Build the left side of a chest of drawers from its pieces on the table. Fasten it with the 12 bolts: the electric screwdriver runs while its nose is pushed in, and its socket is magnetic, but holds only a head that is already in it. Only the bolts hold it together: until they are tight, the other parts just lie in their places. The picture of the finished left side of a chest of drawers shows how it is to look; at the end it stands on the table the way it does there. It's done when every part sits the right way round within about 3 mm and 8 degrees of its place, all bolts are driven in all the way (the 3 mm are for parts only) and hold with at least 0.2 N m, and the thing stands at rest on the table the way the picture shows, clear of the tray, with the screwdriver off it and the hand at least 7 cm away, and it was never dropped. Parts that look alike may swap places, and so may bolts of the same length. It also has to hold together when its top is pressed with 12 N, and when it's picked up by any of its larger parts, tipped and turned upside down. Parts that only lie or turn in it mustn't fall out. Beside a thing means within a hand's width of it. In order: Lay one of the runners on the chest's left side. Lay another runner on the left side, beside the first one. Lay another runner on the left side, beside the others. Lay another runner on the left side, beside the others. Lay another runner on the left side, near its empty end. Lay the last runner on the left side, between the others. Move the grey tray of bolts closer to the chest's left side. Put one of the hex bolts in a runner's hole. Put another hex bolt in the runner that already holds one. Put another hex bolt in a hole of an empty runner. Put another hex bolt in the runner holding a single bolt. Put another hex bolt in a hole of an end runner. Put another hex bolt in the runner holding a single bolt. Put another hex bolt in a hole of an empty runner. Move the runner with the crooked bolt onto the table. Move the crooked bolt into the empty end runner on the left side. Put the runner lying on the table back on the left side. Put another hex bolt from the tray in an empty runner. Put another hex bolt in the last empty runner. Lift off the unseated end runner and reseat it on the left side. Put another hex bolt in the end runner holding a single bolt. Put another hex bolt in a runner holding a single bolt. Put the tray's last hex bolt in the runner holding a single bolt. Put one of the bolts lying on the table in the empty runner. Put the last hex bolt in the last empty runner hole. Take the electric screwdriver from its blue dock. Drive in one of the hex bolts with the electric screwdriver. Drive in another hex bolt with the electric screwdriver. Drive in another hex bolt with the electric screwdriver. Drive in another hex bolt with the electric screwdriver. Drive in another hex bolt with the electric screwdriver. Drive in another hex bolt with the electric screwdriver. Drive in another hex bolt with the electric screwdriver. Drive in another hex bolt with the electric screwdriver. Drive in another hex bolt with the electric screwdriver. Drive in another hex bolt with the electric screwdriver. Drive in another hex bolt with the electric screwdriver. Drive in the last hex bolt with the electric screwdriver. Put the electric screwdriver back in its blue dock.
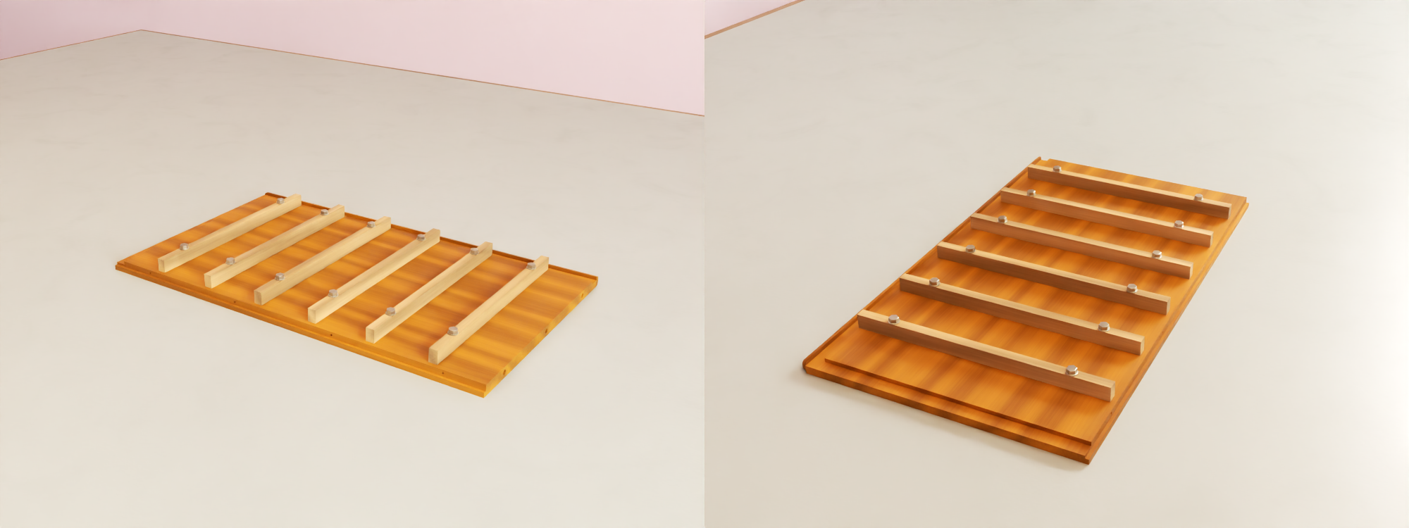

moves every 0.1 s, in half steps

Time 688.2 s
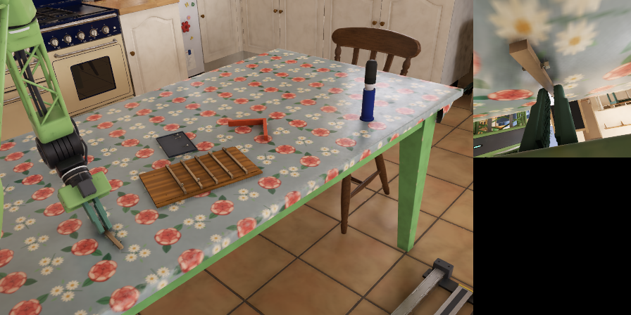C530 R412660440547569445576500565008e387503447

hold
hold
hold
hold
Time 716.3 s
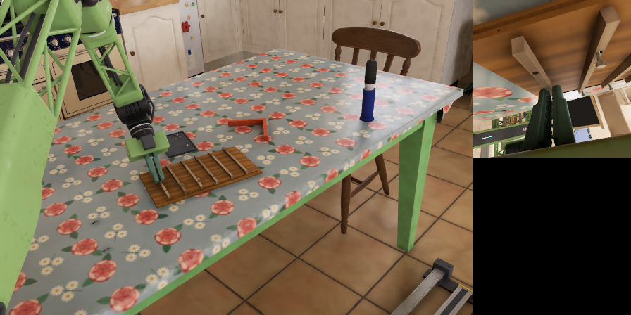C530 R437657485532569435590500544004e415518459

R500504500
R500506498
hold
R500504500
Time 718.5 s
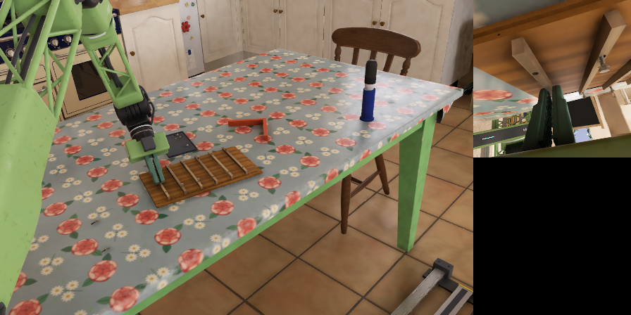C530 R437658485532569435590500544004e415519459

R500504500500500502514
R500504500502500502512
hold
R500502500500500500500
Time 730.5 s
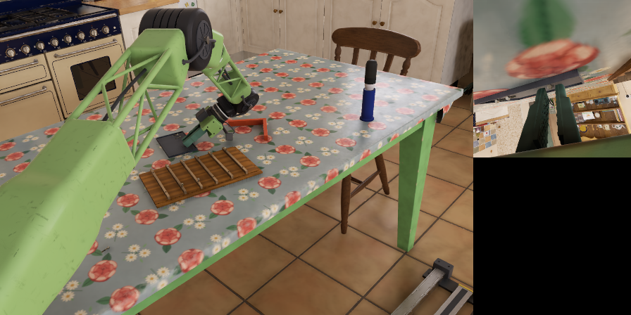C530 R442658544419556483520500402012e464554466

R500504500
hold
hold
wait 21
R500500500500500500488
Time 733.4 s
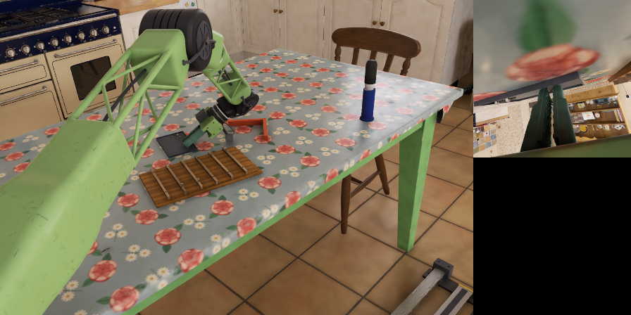C530 R442659544419556483520500402006e464554466

hold
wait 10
R500496500
R500490500
R502478500
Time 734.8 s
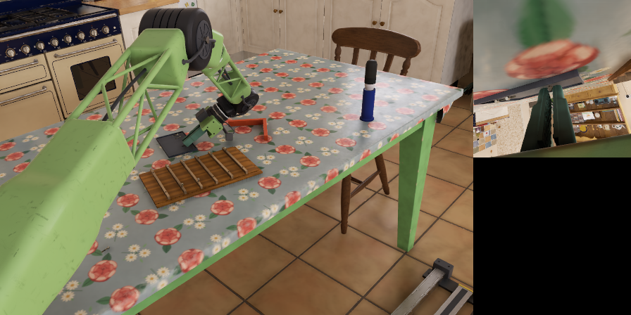C530 R442658544419556483520500402006e464554466

R504466499
R507462495501500494500
R512464488502502488500
R521472480505502481500
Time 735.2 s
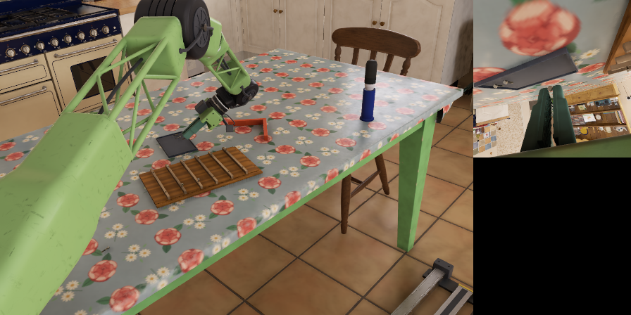C530 R444650542421560484520500402006e464545463

R532486473508502472500
R539494465509502466500
R542496461508504462500
R544500459508504460500
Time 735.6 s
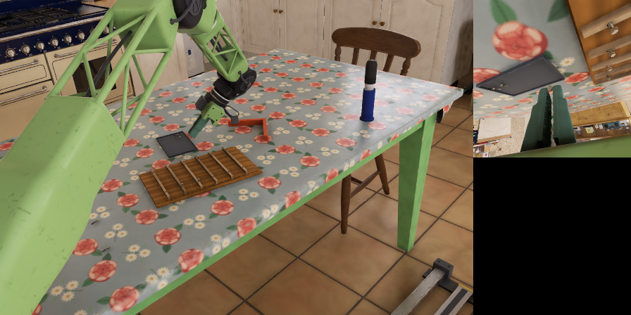C530 R450649537434574489518501402006e462528457

R546502458510504458500
R548500458510504458500
R548498456508504460500
R548502458508502460500
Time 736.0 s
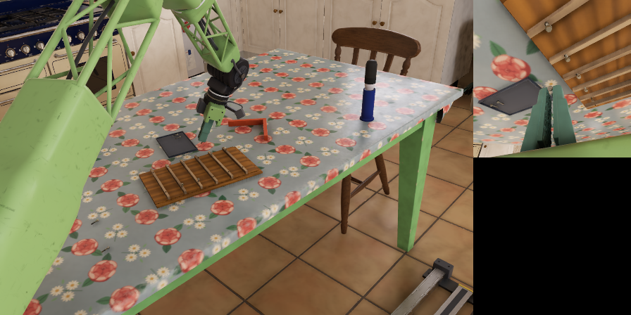C530 R460649528457590497515503401006e459512448

R546504460510502460500
R547504462510504460500
R547502462508504460500
R547500464508504460500
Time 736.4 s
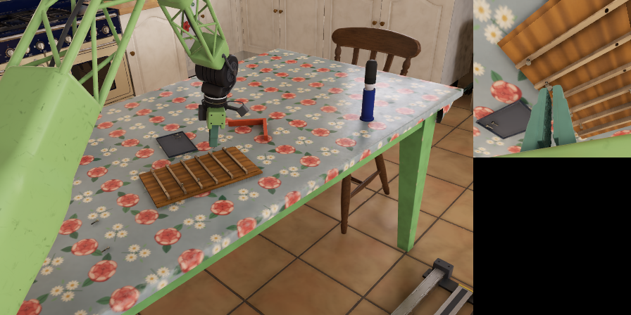C530 R471650518487599505514506401006e455501442

R543498467508504462500
R538498470507504467500
R532500475506504471500
R529498477506502475500
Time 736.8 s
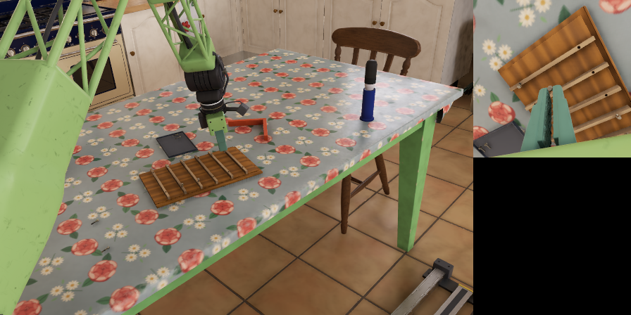C530 R480649512512599510513509401006e452495438

R529496477506502477500
R527498478504502477500
R525500478505502479500
R525498480505502479500
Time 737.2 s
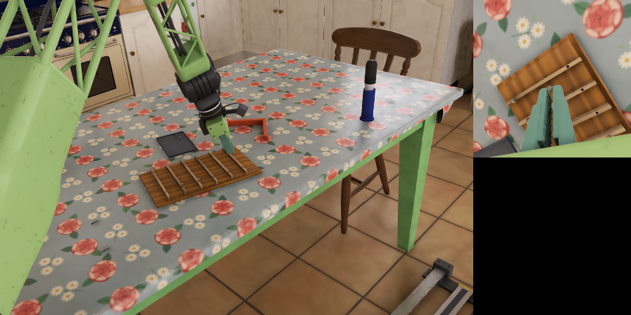C530 R486649507528595514513511401006e450493437

R527500480505504479500
R525510480505504479500
R522518482503502481500
R514522488502500488500
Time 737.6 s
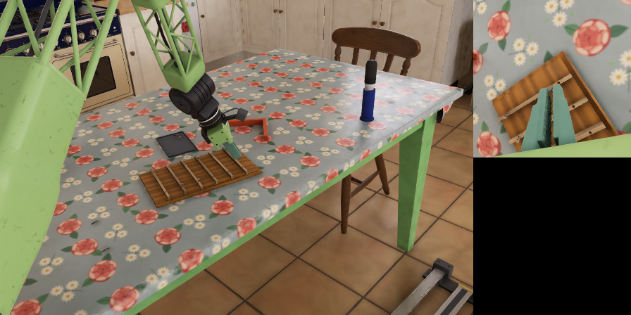C530 R491651502541590516513512402006e449493438

R505520493
R502516498
R500510500
R500506502
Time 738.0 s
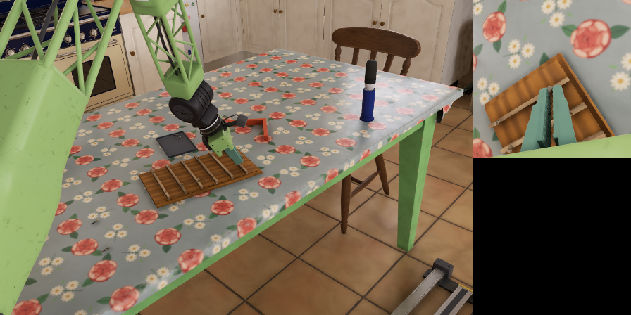C530 R492654502543589517513513402006e449496440

hold
hold
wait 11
R500502500
R500504500
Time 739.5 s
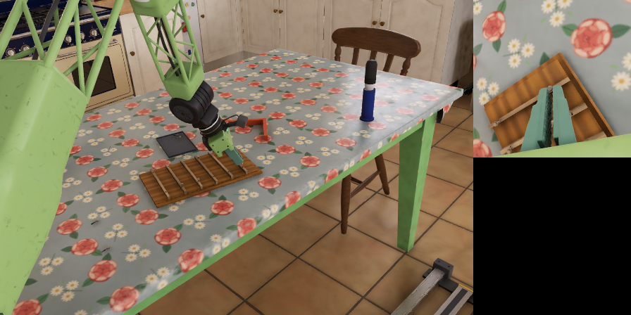C530 R492654502543589517513512402006e449496440

R500504500
hold
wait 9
R500500498
hold
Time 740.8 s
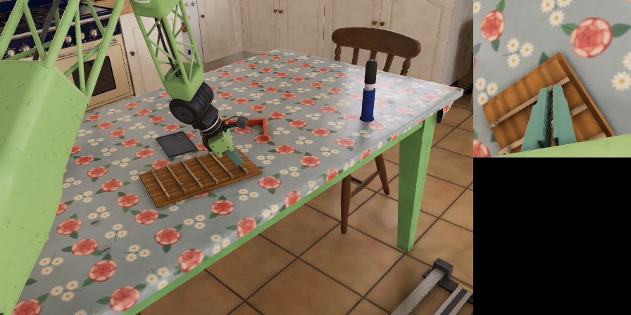C530 R492655502543589517513512402006e449496440

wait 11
R500502500
R500506500
R500508500
R500508500
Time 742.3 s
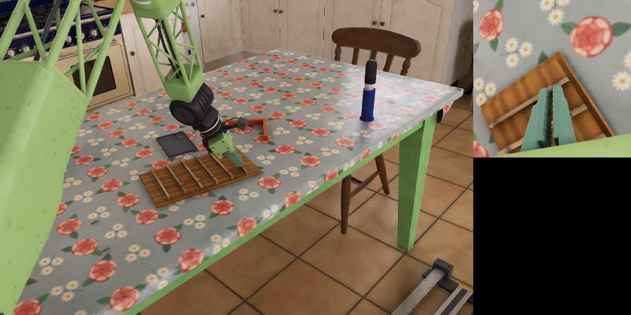C530 R492656502543589517513512402006e450497441

R500506500
hold
R500502500
R500502500
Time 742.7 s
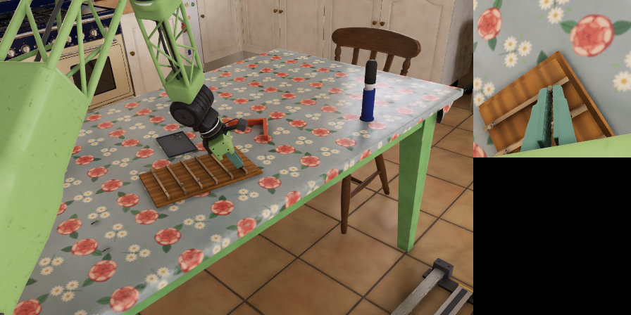C530 R492657502543589517513513402006e450498441

R500504500
R500504500
hold
R500502500
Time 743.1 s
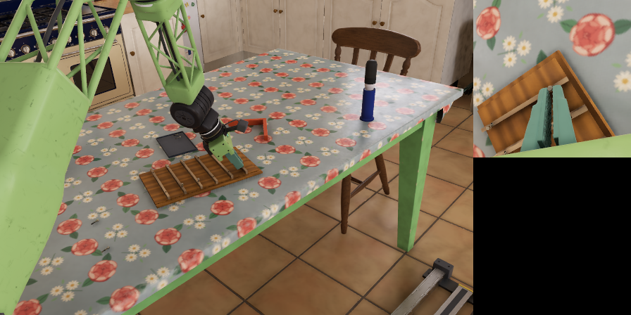C530 R492657502543589517513512402006e450498441

R500504500
hold
hold
R502502500
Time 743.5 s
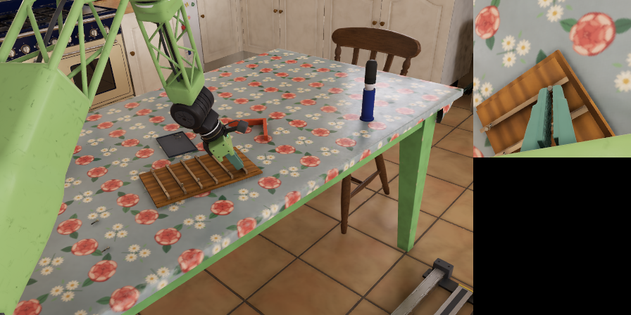C530 R492658502543589517513513402006e450499442

hold
R500504500
hold
hold
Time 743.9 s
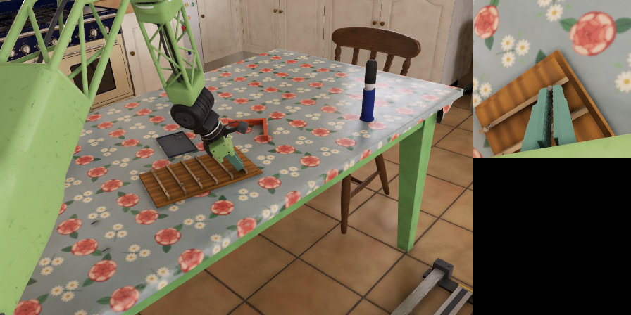C530 R492658502543589517513513402006e450499442

R500502500
R500504500
hold
R500502500
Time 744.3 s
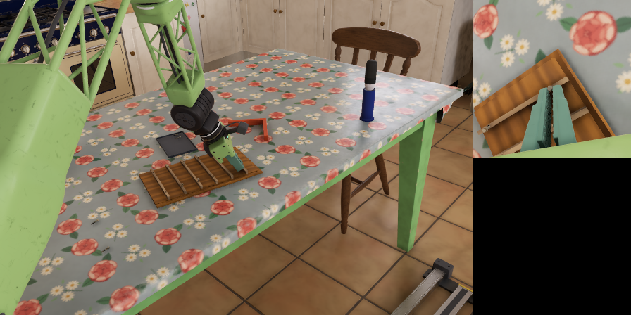C530 R492659502543588517513513402006e450499442

hold
R500504500
hold
hold
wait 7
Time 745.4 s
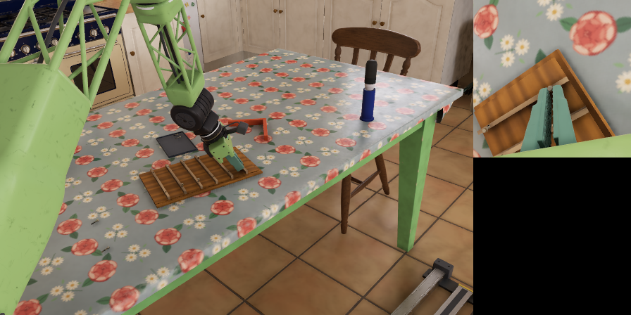C530 R492659502544588517513513402006e450499442

hold
hold
hold
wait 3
R498500500
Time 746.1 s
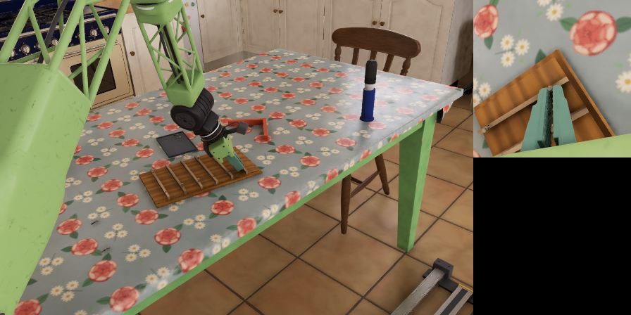C530 R492659502544588517513513402006e450499442

hold
hold
hold
hold
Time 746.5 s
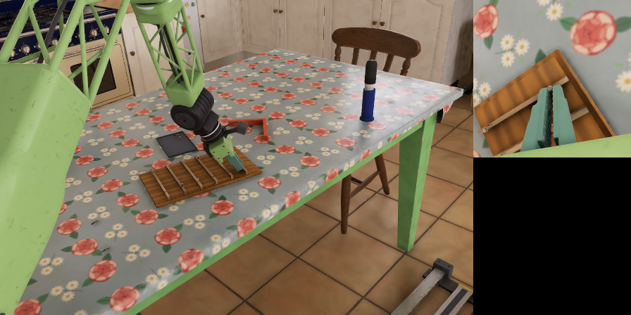C530 R492659502543588517513512402006e450499442

hold
hold
R500498500
hold
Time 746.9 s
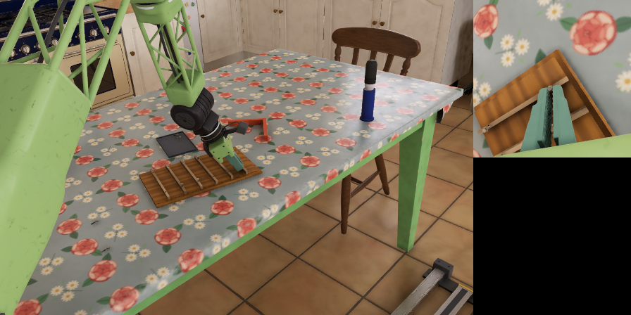C530 R492659502543588517513512402006e450499442

hold
hold
hold
hold
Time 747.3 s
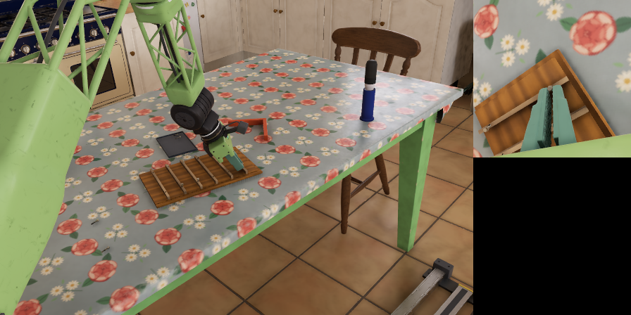C530 R492659502543589517513513402006e450499442

R500500500500500500514
R500500500500500500506
hold
hold
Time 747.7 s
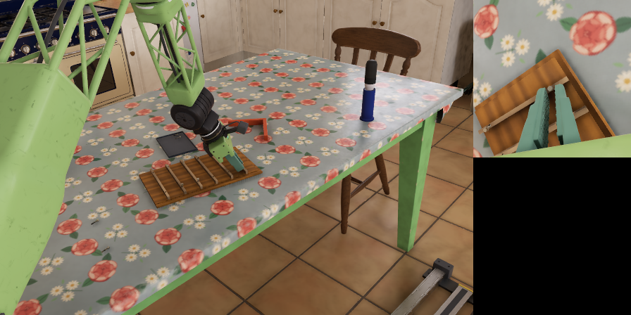C530 R492659502543589517513513402012e450499442

hold
hold
hold
hold
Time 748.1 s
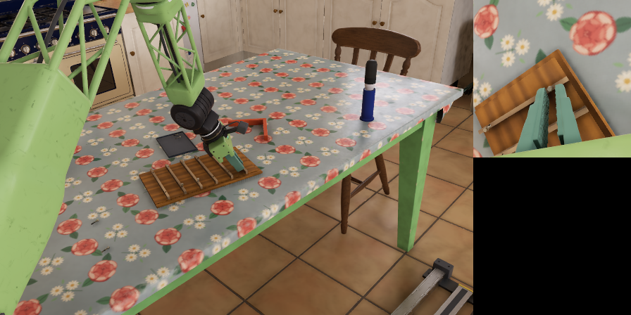C530 R492659502543589517513513402012e450499442

hold
hold
hold
hold
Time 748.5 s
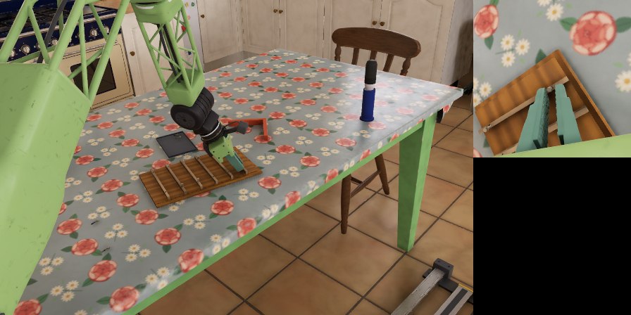C530 R492659502543589517513513402012e450499442

hold
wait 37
R500498500
R500492500
R500484500
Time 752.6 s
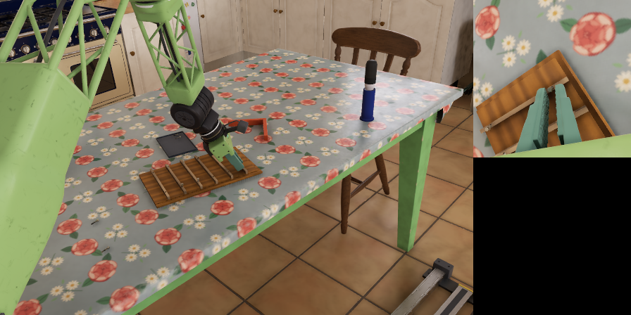C530 R492658502543589517513513402012e450499442

R498474502500500502500
R495468509499500504500
R489470518498500511500
R482478525496500515500
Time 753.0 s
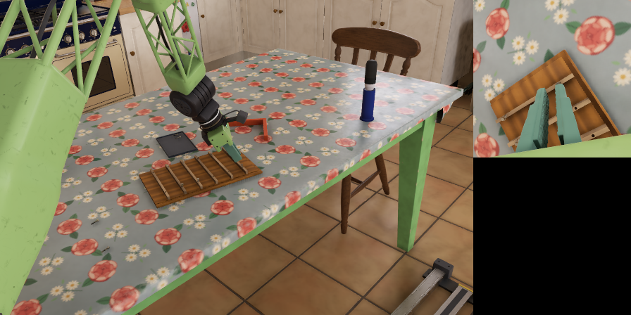C530 R490651504538591516513512402012e449495439

R480490527495498519500
R478496530495498519500
R480502529497498519500
R476502530495498521500
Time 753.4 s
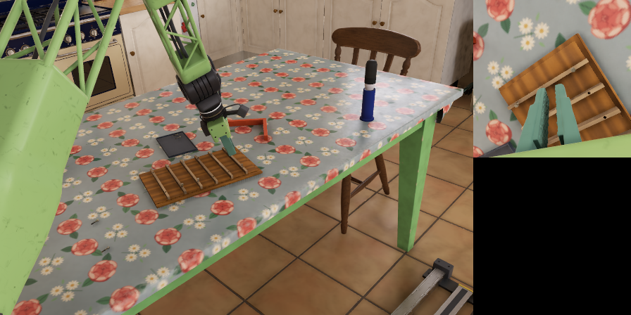C530 R485651510526596513512510401012e450495439

R477502532496498523500
R473502535496498523500
R471502537496498523500
R466504542494498527500
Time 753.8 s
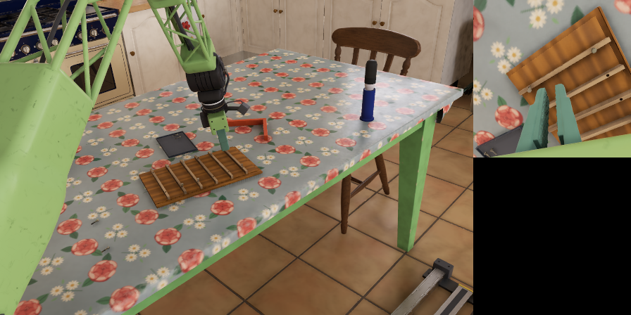C530 R479651518509599509512508401012e452499441

R463504546493496532500
R461504549491496536500
R457504549492496538500
R459504551492496538500
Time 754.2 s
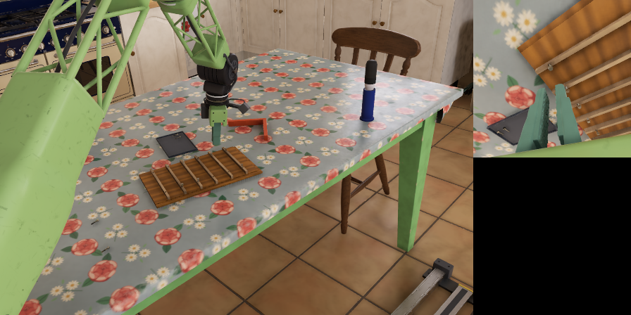C530 R471652528483599503513505401012e456508447

R459502551492496538500
R459502551492498538500
R459502551492498538500
R460502553492498538500
